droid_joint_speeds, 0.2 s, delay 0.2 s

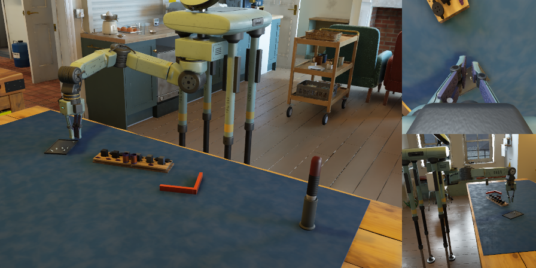R joints 74 105 -94 92 -75 84 113, 722 -248 92, 4 1 -100, 99 -10 4, 12. Torso joints 603. Base. Camera 1718 994 707, -79 -49 -37, -54 84 2

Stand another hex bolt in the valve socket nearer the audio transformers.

[-0.17, -0.13, -0.08, -0.68, -0.08, 0.03, -0.73, 0.90, 0.000, 0.000, 0.000, 0.00]
